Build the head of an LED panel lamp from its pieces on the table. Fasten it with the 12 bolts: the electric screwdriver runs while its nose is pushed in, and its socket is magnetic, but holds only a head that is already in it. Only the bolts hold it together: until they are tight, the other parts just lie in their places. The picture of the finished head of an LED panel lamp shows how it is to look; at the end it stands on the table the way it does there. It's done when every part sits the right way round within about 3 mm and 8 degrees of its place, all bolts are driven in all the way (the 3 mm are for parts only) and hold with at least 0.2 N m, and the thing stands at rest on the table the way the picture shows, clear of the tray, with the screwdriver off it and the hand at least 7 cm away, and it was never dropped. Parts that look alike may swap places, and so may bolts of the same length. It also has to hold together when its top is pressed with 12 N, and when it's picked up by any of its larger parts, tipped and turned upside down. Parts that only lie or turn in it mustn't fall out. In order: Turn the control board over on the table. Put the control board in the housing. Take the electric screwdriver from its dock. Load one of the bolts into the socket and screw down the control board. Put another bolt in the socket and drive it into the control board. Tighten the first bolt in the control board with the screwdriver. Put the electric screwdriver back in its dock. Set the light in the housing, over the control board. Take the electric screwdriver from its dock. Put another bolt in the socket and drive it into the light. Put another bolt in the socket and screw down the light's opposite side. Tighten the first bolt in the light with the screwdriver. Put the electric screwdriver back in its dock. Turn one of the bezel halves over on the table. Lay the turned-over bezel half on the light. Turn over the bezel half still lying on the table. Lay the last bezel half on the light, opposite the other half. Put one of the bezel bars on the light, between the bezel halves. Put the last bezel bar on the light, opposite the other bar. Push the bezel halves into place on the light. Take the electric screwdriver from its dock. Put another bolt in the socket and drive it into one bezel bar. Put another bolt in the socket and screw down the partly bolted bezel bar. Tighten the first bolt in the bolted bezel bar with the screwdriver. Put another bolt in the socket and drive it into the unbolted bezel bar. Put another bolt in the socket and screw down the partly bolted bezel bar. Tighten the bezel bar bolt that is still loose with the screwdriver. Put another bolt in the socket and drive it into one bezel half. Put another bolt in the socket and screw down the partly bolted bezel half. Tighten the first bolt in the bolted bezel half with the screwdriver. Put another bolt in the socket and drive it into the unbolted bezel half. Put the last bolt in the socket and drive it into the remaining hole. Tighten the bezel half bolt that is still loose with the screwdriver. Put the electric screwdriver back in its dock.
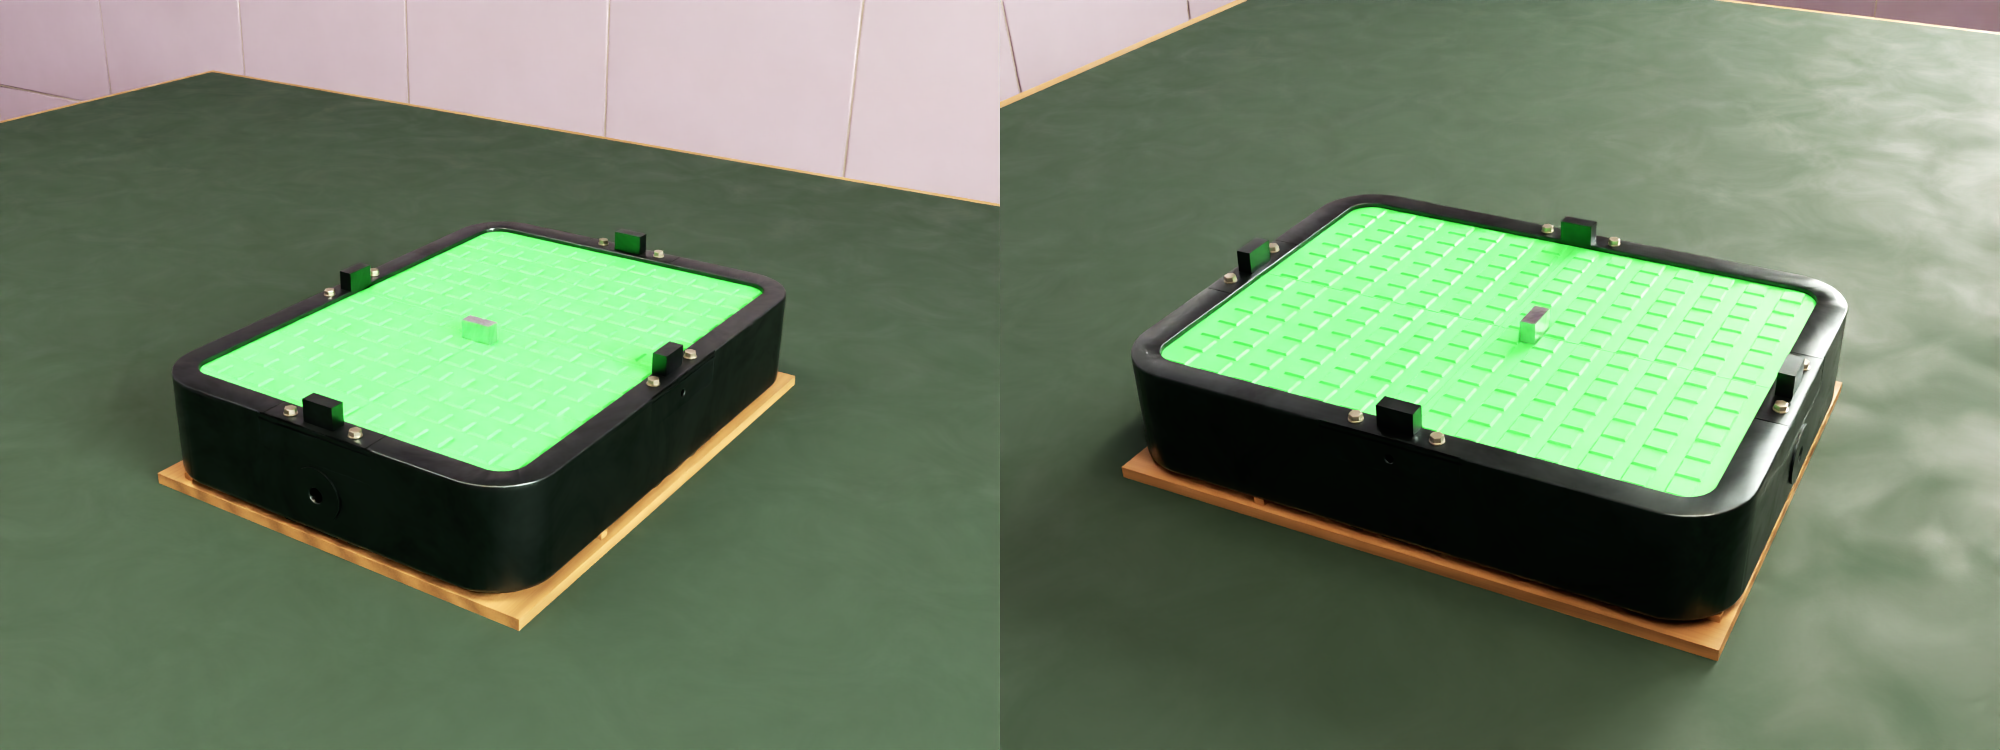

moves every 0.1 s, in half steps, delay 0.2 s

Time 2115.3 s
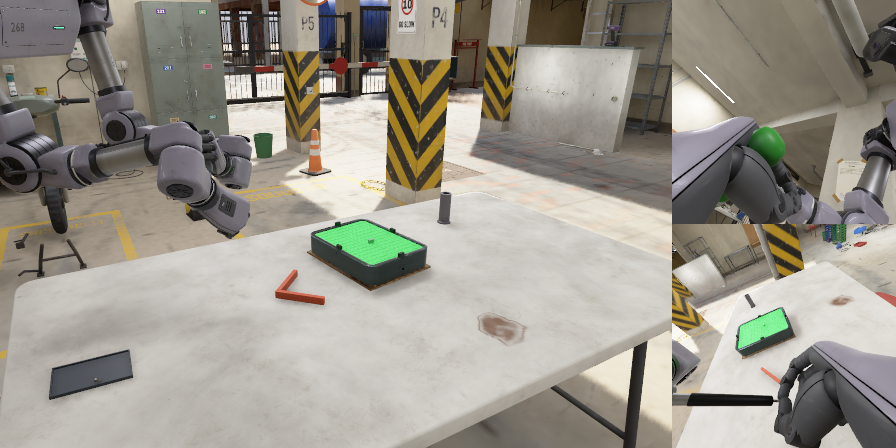C522 R435593492461561569591535521000t515540608i521550609m505544570r489541562l473538556e352557470 L405557508425486436447570547000t515478623i519472614m505457576r489461574l474464572e356559568

Ri500503501l500500501
hold
R502502499
R505508495
R511514490499500498500 L502500500
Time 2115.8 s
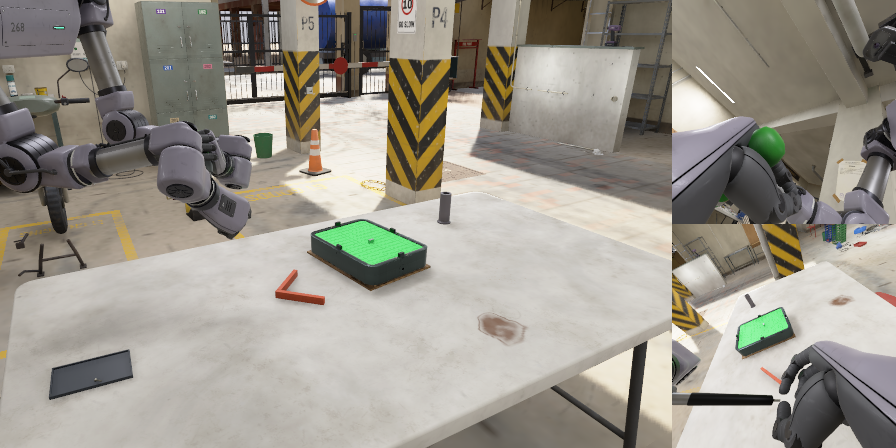C522 R435593492461561569591535521001t515535608i522558610m505544574r489541566l473538560e352557470 L405557508425486436447570547000t515478623i519472614m505457576r489461574l474464572e356559568

R513516487497498495500 L506504499504498501500
R519518490497492489500 L510512500507496504500
R524518494494488482500 L514518501511496507500
R527514500491484477500 L518524502512494509500
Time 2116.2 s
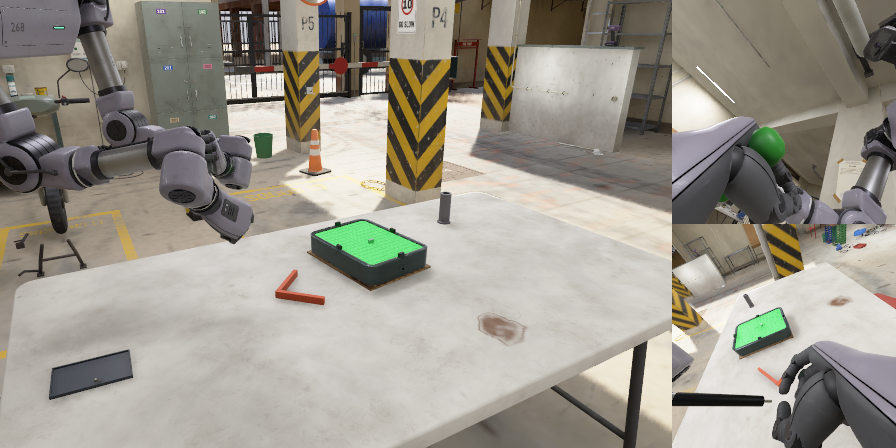C522 R437596490461563568592533522001t515535608i522558610m505544574r489541566l473538560e354556468 L406557507425486435445569548000t515478623i519472614m505457576r489461574l474464572e356559569

R528512505490482475500 L520526503514492512500
R528512505488480472500 L520528503514492512500
R528512505489480470500 L520528501516492512500
R528510503489480470500 L520528501516490512500
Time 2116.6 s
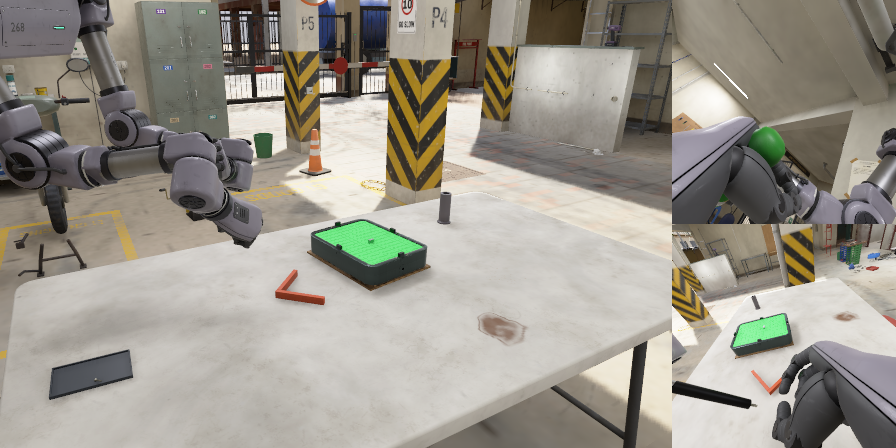C522 R443600489465573559593519532001t515535608i522558610m505544574r489541566l473538560e359554469 L410563508430486430438560551000t515479623i519472614m505457576r489461574l474464572e357559571

R528510503489480470500 L522528503516490512500
R528512505487480470500 L522528503516492512500
R527512507487480470500 L524528502516492512500
R527512509489478470500 L523530499516492512500
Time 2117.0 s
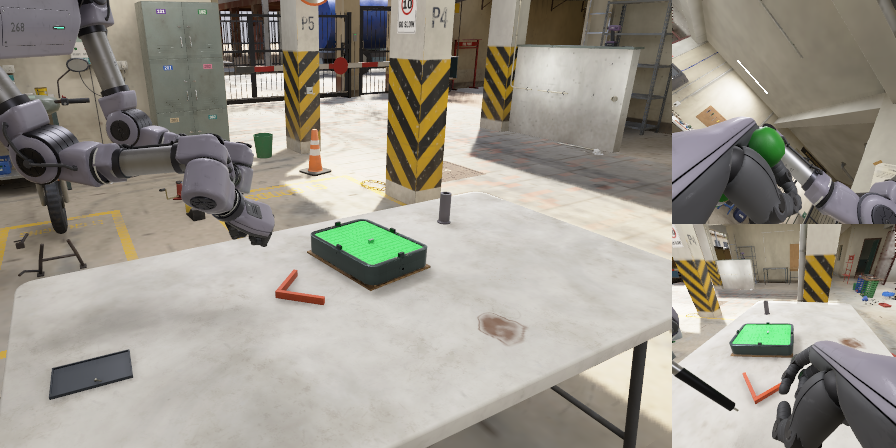C522 R449603490474584547589502545001t515535608i522558610m505544574r489541566l473538560e363552471 L415569508435487425429548552000t515479623i519472614m505457576r489461574l474464572e357560573

R527512509489478470500 L523530499516490512500
R527510507489480470500 L520528501516490512500
R526512504489480470500 L520528503516492512500
R526512504489480470500 L520528503516492512500
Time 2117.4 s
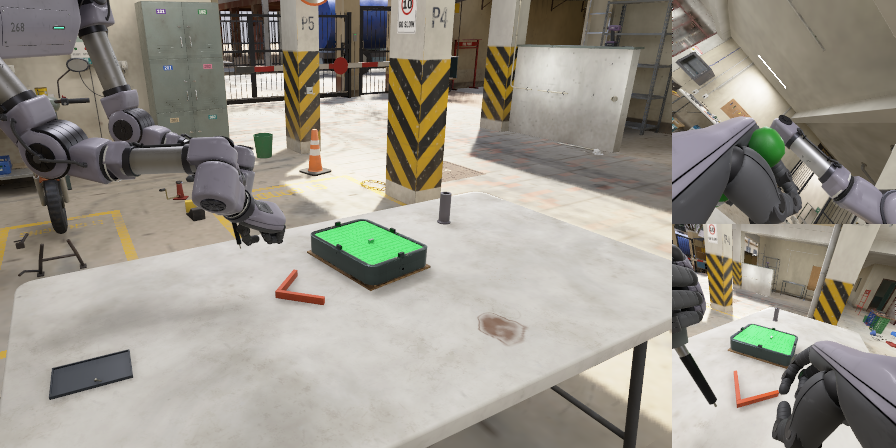C522 R455606491487592536580488559001t515535608i522558610m505544574r489541566l473538560e366550472 L420575508442489420422535552000t515479623i519472614m505457576r489461574l474464572e357559574

R526512504489480470500 L522528503516490512500
R526514504491480471500 L522528503516490512500
R526514504489480470500 L522528503515492514500
R526512502489480470500 L524526502516492512500t505481496
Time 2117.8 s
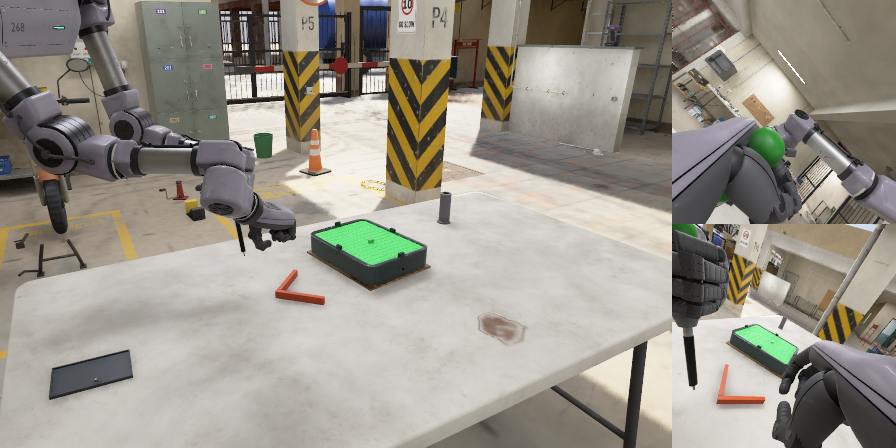C522 R461609491503596527566478571001t515535608i522558610m505544574r489541566l473538560e370548472 L425582508448493415416522550000t515479623i519472614m505457576r489461574l474464572e358559575

R524512504488480472500 L522526501516492512500
R522512503490480475500 L519524498516492512500
R520510503491484477500 L517520498512494509500
R516508502494488482500 L512514501509496504500
